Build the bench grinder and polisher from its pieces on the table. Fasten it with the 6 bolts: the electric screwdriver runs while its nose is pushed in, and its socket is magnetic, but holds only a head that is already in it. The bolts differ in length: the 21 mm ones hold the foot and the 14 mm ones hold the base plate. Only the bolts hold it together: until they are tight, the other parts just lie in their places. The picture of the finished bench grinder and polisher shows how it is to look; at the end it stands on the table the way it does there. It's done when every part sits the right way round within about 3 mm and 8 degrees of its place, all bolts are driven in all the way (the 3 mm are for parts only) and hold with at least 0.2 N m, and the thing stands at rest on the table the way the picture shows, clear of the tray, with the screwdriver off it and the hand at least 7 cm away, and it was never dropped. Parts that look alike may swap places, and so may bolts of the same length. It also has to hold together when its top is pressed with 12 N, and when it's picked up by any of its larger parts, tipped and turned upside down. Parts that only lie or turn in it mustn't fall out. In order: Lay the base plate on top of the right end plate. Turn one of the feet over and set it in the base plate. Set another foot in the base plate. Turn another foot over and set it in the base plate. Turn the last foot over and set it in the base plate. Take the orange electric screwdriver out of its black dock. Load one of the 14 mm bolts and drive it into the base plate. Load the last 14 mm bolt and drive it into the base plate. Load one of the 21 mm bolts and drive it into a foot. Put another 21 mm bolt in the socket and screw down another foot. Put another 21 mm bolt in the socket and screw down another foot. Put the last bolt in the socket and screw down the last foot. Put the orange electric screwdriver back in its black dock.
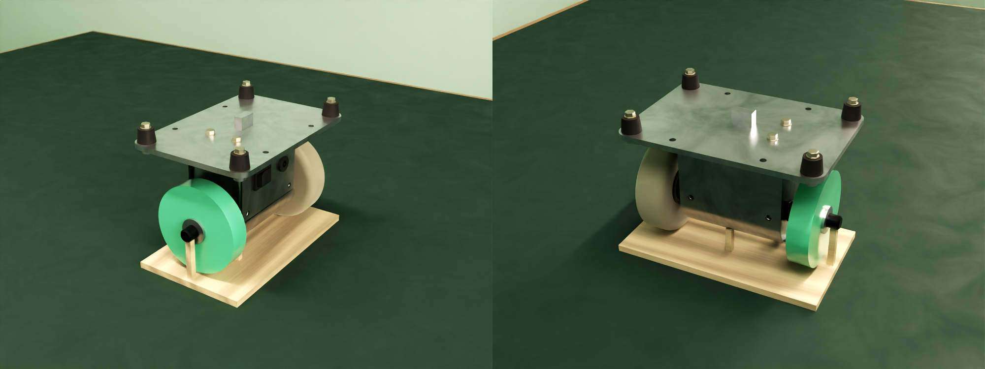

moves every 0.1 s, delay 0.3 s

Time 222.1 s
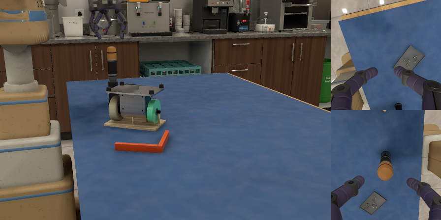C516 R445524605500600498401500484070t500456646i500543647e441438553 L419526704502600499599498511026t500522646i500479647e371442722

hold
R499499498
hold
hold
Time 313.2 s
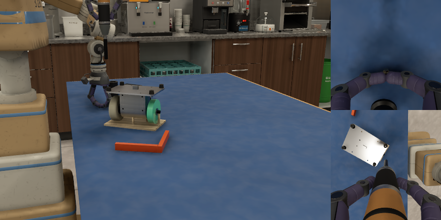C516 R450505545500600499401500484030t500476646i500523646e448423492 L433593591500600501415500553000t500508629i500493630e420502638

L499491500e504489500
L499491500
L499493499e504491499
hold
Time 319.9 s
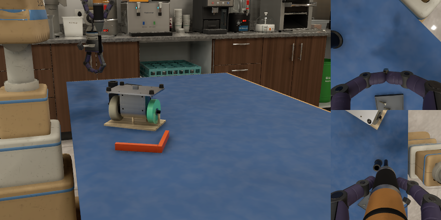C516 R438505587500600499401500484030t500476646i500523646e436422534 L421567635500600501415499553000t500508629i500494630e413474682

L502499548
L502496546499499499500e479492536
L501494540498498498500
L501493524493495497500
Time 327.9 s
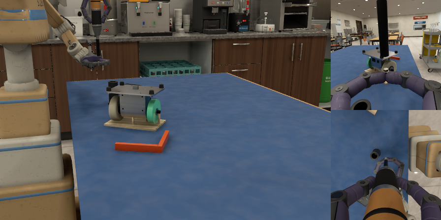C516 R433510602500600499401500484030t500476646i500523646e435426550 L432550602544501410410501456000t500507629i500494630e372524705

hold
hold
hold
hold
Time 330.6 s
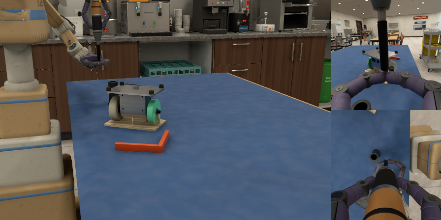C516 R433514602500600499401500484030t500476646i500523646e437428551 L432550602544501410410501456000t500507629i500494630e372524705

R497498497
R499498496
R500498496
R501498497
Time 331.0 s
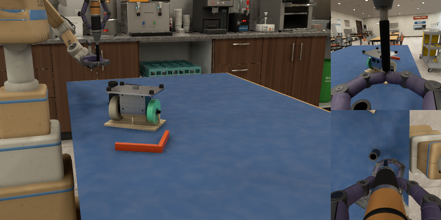C516 R432514602500600499401500484030t500476646i500523646e437428551 L432550602544501410410501456000t500507629i500494630e372524705

R501499499
R502499500
R500498501
R498498501
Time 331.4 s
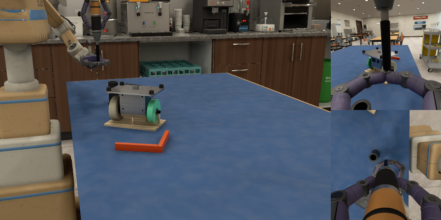C516 R432514602500600499401500484030t500476646i500523646e437428550 L432550602544501410410501456000t500507629i500494630e372524705

hold
R498498499
hold
hold
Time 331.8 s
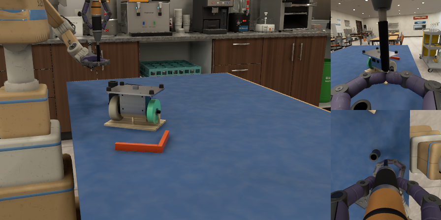C516 R433515602500600499401500484030t500476646i500523646e437428551 L432550602544501410410501456000t500507629i500494630e372524705

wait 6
R499499498500499500500
R498499499500493500500
R498498499500486500500
R498498499500481500500
R498498498501480500500e497495499
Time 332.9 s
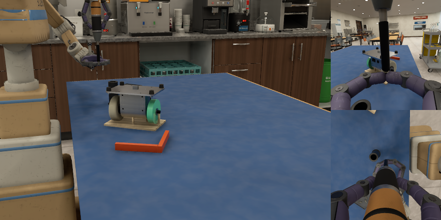C516 R433515602500600498401500484030t500476646i500523646e437428551 L432550602544501410410501456000t500507629i500494630e372524705

R498498497501481500500
R500498497500481500500
R500498498500481500500
R500498500500481500500
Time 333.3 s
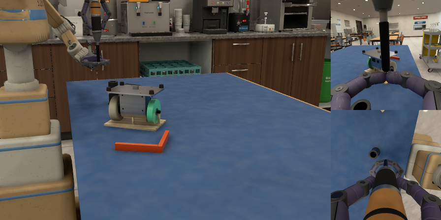C516 R432515602501600499409500459030t500476646i500523646e436427551 L432550602544501410410501456000t500508629i500494630e372524705

R500498499500481500500
R499498499500481500500
R498498499500481500500
R498499499500481500500
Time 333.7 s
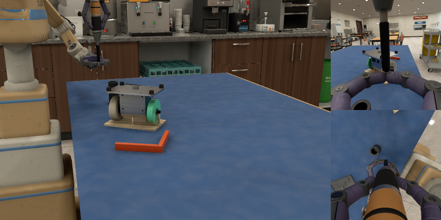C516 R433515602501600499424500436030t500476646i500523646e435426551 L432550602544501410410501456000t500508629i500494630e372524705

R499499499500481500500
R499498499500481500500
R499498499500481500500 Lt500494497i500508495
R498498498501481500500
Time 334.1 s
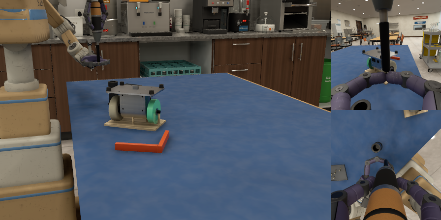C516 R433515602501600499445500417030t500476646i500523646e434425551 L432550602544501410410501456000t500508630i500494630e372524705

R498498498501481500500e496496499 Li500508496
R498498499500481500500 Li500508496
R498498499500481500500 Li500507496
R499498500501482500500 Lt500498499i500503498
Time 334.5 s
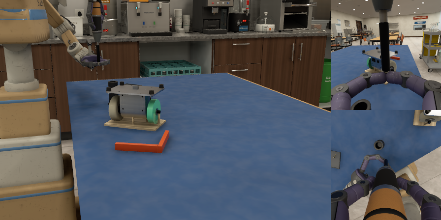C516 R433515602501600499467499406030t500476646i500523646e434424551 L432550602544501410410501456000t500508630i500494629e372524705

R500499499501488500500 Li500504498
R500500498
R499500499 Lt500497498i500505497
Lt500496498i500506497
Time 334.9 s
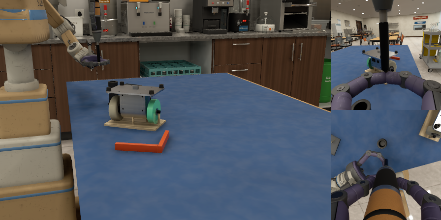C516 R433515603502600500498500400030t500477646i500523646e432422551 L432550602544501410410501456000t500506629i500496629e372524705

R499498499t500524490 Li500507496
R499497499
Lt500495497i500508495
hold
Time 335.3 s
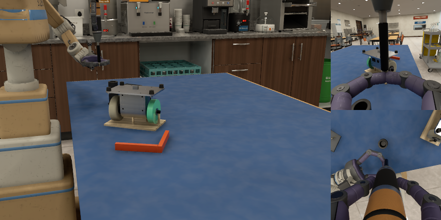C516 R433515603502600500502500400030t500477646i500523646e432422551 L432550602544501410410501456000t500506629i500496629e372524705

hold
hold
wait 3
R499497499
R499496499
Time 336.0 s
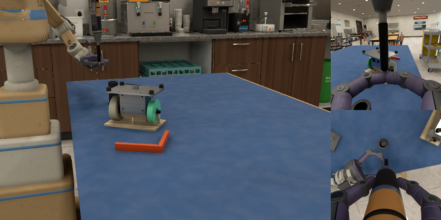C516 R433515603502600500502500400030t500477646i500523646e432422551 L432550602544501410410501456000t500506629i500496629e372524705

hold
L499500499
hold
hold
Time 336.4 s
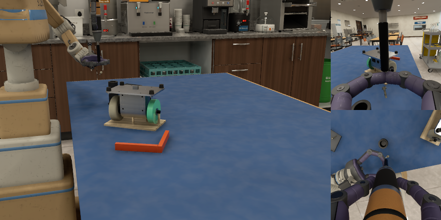C516 R433515603502600500502500400030t500476646i500523646e432422550 L432550602544501410410501456000t500506629i500496629e372524705

hold
hold
hold
hold
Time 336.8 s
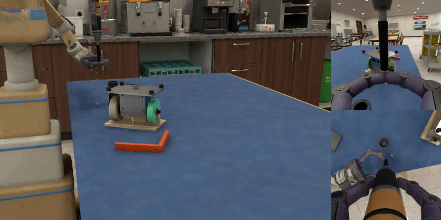C516 R433515603502600500502500400030t500476646i500523646e432422550 L432550602544501410410501456000t500506629i500496629e372524705

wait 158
Ri500465483
hold
hold
hold
hold
hold
hold
hold
hold
hold
hold
hold
hold
hold
hold
hold
hold
hold
hold
hold
hold
hold
hold
hold
hold
hold
hold
hold
hold
hold
hold
hold
hold
hold
hold
hold
hold
hold
hold
hold
hold
hold
hold
hold
hold
hold
hold
hold
hold
hold
hold
hold
hold
Lt500495497i500509495
R499496499 L499498500t500491494i500515490
R498494499 L499498501t500488492i500518487
R498488498 L497499507502500500500i500519486
R497481498 L495500516506500499500e499486516
R497478499500500501500 L494502529516501498500t500490493i500516489
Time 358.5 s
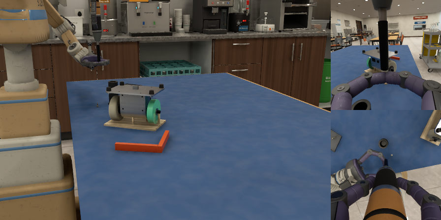C516 R433514603502600500502500400030t500476646i500523646e432422550 L432550602544501410410501456000t500505629i500496629e372524705

R497479499 L493504538525502498500t500488491i500518486
R498484500 L493507544532504498500t500490493i500515489
R498490499 L493508547536507497500t500496497i500507495
R498495499 L493509547538509498500t500504500i500496500
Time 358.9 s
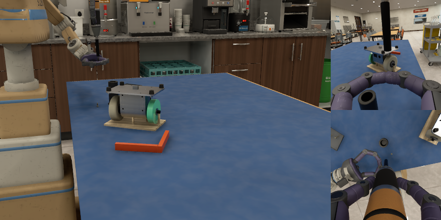C516 R433509603502600500502500400030t500476646i500523646e430419549 L431551607544507410410504457000t500505629i500496630e371518712

L494509547538511499500t500503501i500496501e516452514
L496509547537513501500t500506501i500493501
L497510548537515503500t500503501i500496501
L496510546536517504500t500504500i500495500
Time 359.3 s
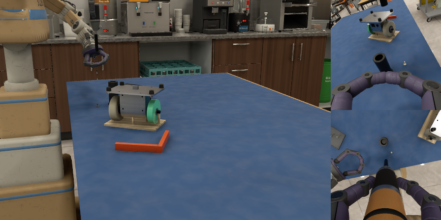C516 R432505603501600500502500400030t500476646i500523646e428417548 L427556628538551423408527473000t500506629i500496630e371499725

L496509545536518506500t500502500i500498500
L496508545534517508500t500503500i500497500
L497508545532516510500e538474471
L503509542527508511500
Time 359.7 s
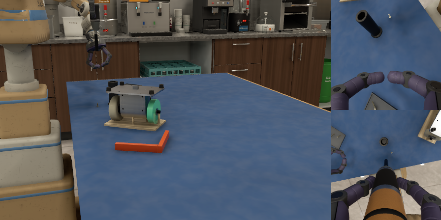C516 R432504603501600500502500400030t500476646i500523646e428418548 L425562649523584452405531508005t500511630i500490631e380483725

L512509536520495510500
L521512531512479507500
L530513525506465504500
L532518520503459501500
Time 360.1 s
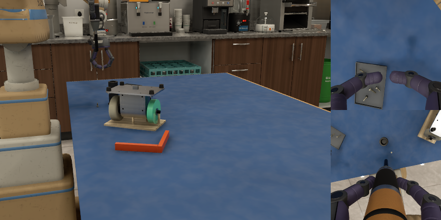C516 R432504603501600500502500400030t500476646i500523646e428417548 L424567669505599489407509537010t500514630i500487631e393473716

L531523516502460500500
L522523511501469500500
L513519506500480499500
L506512501500490498500
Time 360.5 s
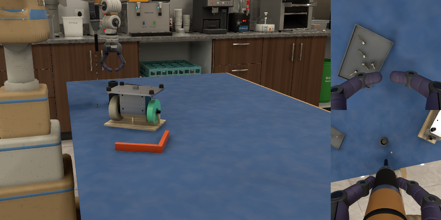C516 R432505603501600500502500400030t500476646i500523646e428417548 L436574680499600500400499495010t500514630i500487631e399477709

L501505499501496499500
hold
hold
hold
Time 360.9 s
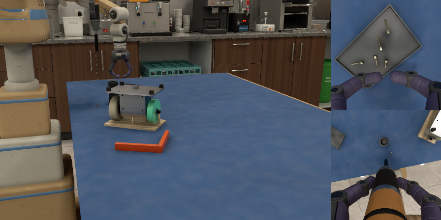C516 R432505603501600500502500400030t500476646i500523646e428417548 L443582684499600500407499464010t500514630i500487631e402484704

hold
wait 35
L499501499500498500500
L499505499500494500500
L499512499500487500500e502508494
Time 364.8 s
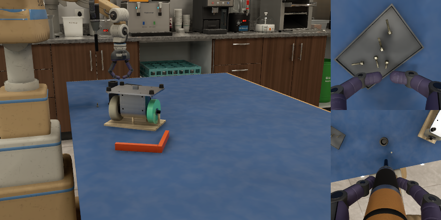C516 R432505603501600500502500400030t500476646i500523646e428417548 L444583684499600501407499463010t500514630i500487631e402485704

L499517499500483499500
L499516499500487499500
L499512500500493500500
L500507499
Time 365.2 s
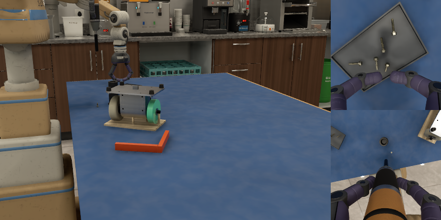C516 R432505603501600500502500400030t500476646i500523646e428417548 L444587684499600501413499451010t500514630i500487631e402487703

L500503499
hold
hold
Li500498502
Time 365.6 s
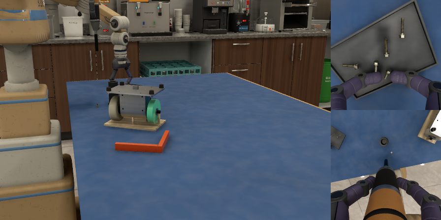C516 R432504603501600500502500400030t500476646i500523646e428418548 L444592684499600500418499443010t500514630i500487630e402491701

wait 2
Li500497502
Lt500495500i500503502
L498499498i500503501
Lt500495500i500504501
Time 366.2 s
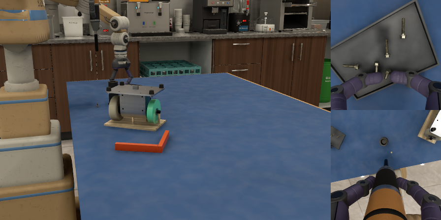C516 R432505603501600500502500400030t500476646i500523646e428418548 L444592684499600500418499443010t500514630i500488629e402491701

L499498499t500496500i500504501
Lt500496500i500505500
L499498499t500501500i500501500
Lt500499498i500504497
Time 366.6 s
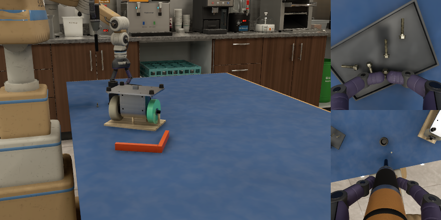C516 R432505603501600500502500400030t500476646i500523646e428418548 L444592684499600500418499443002t500509630i500491630e402491701

hold
L499499499t500497499
hold
L498499499
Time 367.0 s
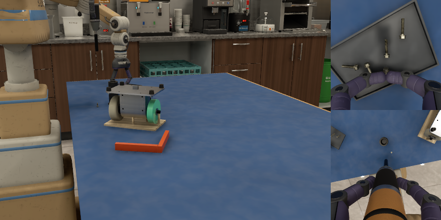C516 R432505603501600500502500400030t500476646i500523646e428418548 L444592684499600500418499443000t500508630i500493631e402491701

hold
L499500499i500504498
hold
Lt500498499
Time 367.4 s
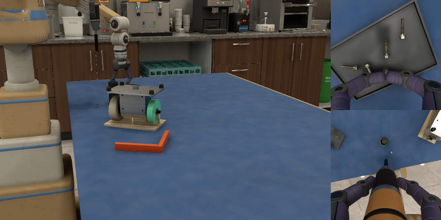C516 R432505603501600500502500400030t500476646i500523646e428418548 L444592684499600500418499443000t500508630i500493631e402491701

hold
hold
Le491522499
hold
L495500500
